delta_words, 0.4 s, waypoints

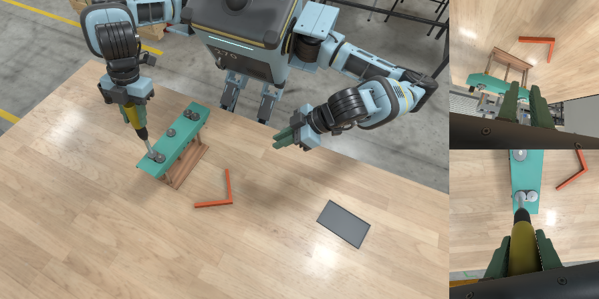R -246 550 452, -6 97 -22, 95 -1 -30, 35. L 136 636 437, -65 76 8, -13 -1 -99, 17. Base. Camera 901, -2 84 54, 100 2 0

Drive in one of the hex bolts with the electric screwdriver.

R down 9 near 1 tipaway 1 close 19 L right 0 B500500500
